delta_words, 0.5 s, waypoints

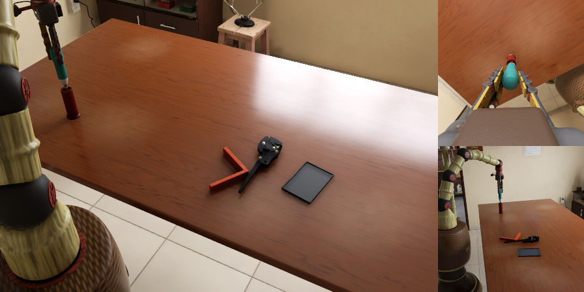R -526 660 1232, -1 100 0, 54 0 -84, 37. Base. Camera 901, 0 65 76, 100 0 0

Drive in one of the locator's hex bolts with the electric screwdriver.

R right 3 up 81 close 16
